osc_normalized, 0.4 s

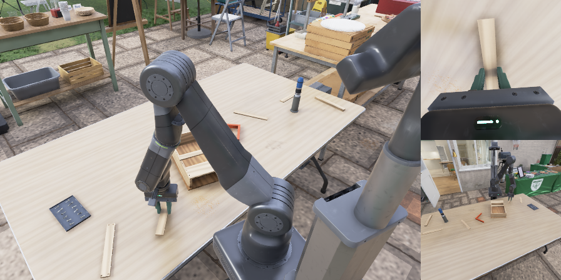R 365 230 799, 0 0 -100, 48 88 0, 27. Base. Camera -320 372 1645, 71 -35 -61, -44 -90 0

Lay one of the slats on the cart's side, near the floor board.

[0.018, -0.208, 0.189, 0.012, -0.021, -0.649, 1.00, 0.000, 0.000, 0.000]
